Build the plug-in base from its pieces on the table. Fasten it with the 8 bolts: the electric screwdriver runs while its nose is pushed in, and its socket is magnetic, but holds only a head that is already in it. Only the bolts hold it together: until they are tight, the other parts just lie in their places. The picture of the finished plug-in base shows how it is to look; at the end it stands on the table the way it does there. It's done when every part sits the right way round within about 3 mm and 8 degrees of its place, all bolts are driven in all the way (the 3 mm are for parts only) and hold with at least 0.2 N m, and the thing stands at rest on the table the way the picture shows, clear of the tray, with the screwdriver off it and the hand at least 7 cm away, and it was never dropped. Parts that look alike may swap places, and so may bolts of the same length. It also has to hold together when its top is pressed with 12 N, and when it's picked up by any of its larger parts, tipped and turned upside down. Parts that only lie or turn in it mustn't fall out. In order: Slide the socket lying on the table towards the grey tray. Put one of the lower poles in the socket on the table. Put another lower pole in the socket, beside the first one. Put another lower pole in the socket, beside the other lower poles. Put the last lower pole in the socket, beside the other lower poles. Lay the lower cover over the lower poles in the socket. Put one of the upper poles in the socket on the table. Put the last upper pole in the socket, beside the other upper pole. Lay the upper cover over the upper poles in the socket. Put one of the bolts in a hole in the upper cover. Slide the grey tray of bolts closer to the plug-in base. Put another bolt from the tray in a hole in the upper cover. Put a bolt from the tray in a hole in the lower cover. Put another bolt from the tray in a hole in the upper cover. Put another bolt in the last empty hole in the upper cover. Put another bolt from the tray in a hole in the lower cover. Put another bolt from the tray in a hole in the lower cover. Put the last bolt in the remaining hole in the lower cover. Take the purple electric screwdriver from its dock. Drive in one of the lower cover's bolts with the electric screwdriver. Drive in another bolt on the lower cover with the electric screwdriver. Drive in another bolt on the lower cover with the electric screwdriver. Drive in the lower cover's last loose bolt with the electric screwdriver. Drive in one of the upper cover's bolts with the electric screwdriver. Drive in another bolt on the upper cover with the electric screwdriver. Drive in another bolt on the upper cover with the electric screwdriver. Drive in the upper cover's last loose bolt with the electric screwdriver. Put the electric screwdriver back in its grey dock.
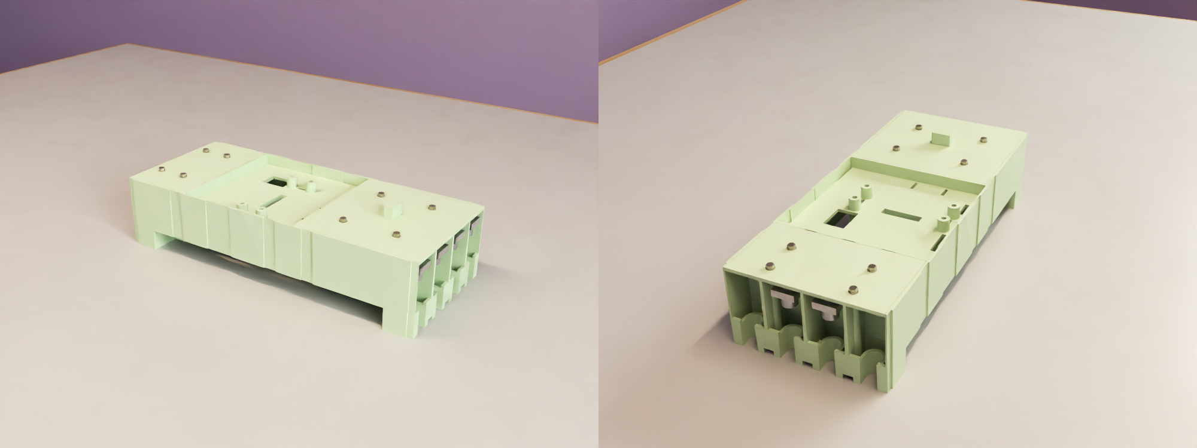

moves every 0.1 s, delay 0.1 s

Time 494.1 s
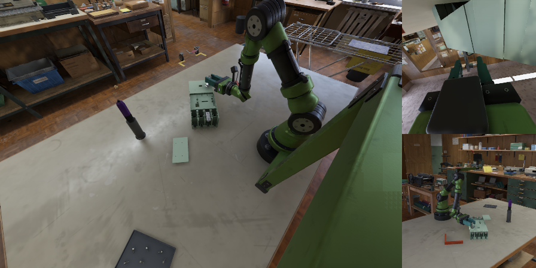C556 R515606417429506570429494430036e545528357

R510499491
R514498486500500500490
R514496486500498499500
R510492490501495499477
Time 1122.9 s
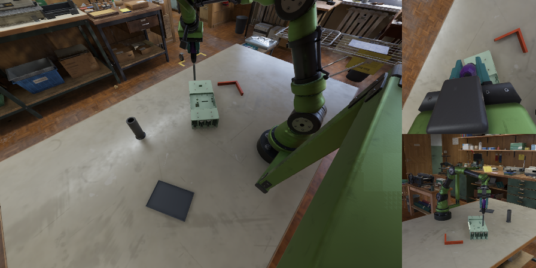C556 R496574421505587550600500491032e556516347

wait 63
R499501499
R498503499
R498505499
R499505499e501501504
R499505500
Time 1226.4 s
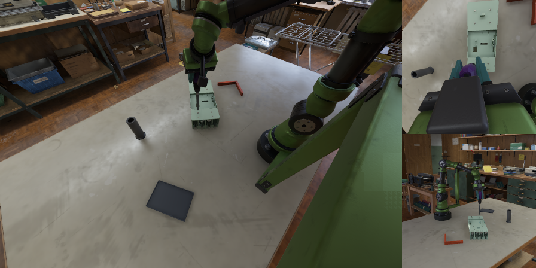C556 R499574363484587547596503527032e582503322

hold
hold
hold
hold
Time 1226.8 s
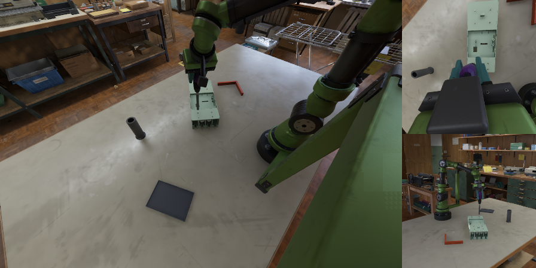C556 R499574363484587547596503527032e582503322

hold
hold
hold
hold
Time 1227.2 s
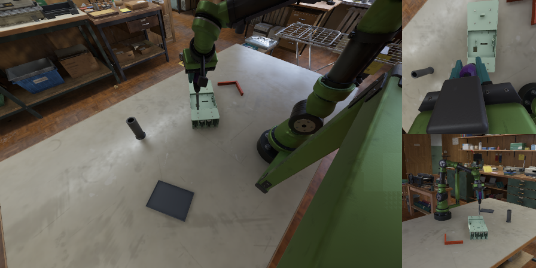C556 R499574363484587547596503527032e582503322

hold
hold
hold
hold
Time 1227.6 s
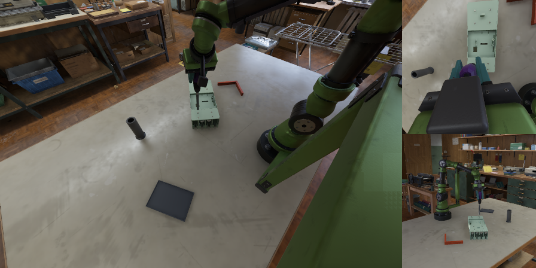C556 R499574363484587547596503527032e582503322

hold
hold
hold
hold
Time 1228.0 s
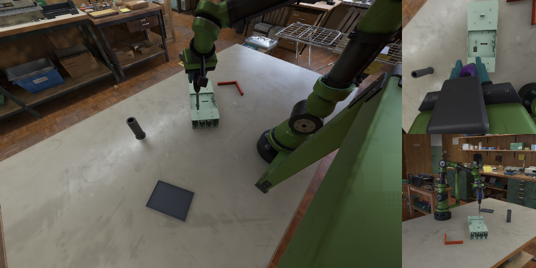C556 R499574363484587547596503527032e582503322

hold
hold
hold
hold
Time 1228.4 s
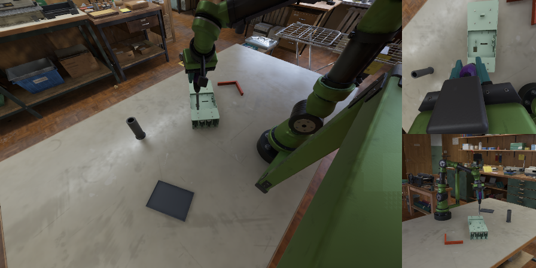C556 R499574363484587547596503527032e582503322

hold
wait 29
R500501500
R499503501
R499504502
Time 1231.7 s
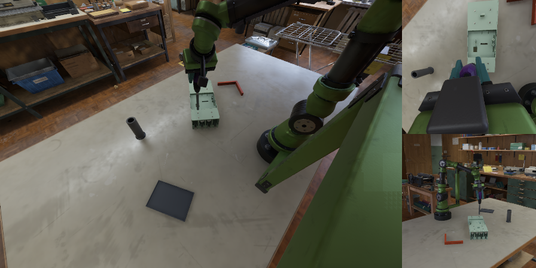C556 R499574363484587547596503527032e582503322

R500504501
R501505500500500501500
R500505500
R500504500
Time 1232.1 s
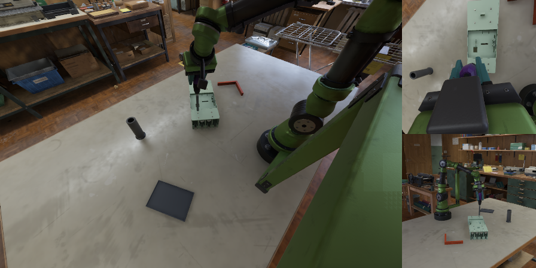C556 R499577363484587547596504527032e581503322

R500504499
R500504499
R500504500
R500503500
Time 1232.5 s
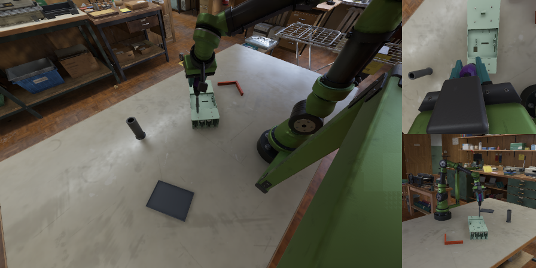C556 R499579363483587547596504527032e581503322

R500503500
R500503500
R500504500
R500505500
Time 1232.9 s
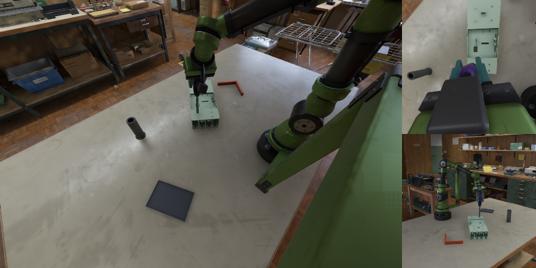C556 R499580363483587547596504527032e580503322

R500506500
hold
R501505499
hold
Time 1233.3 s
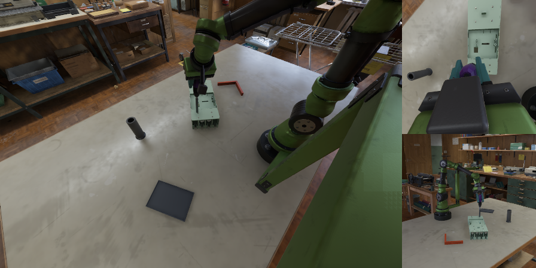C556 R498580363483586548596504527032e580503323

hold
R501505498
R501506498
hold
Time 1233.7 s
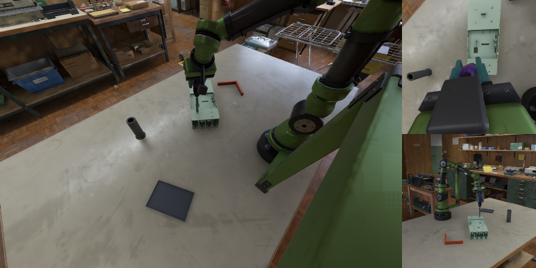C556 R499580363483586548596504527032e580503323

R501506498
hold
R501506499
hold
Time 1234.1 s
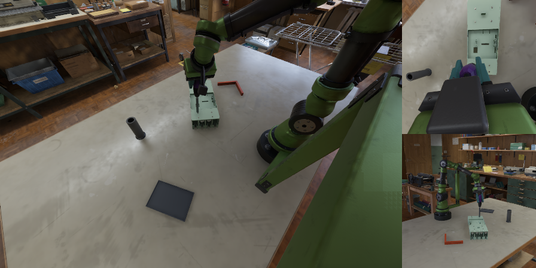C556 R499580363483586548596504527032e580503323

hold
R500506499
hold
hold
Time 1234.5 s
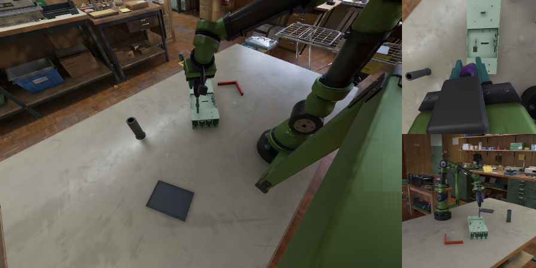C556 R499581363484587547596503527032e580503323

hold
hold
hold
hold
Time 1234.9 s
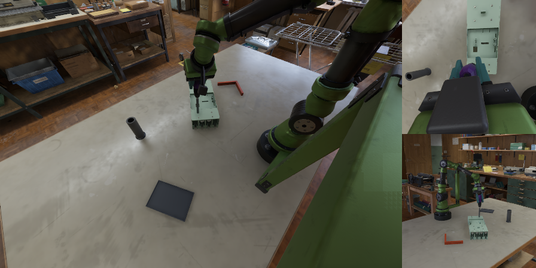C556 R499581363484587547596503527032e580503323

R500505500
hold
hold
hold
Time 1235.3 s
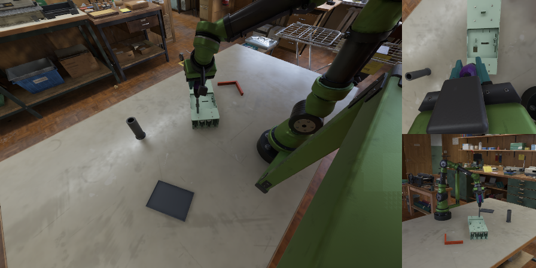C556 R499581363484587547596503527032e580503323

R500505499
hold
hold
R500505499499500500500
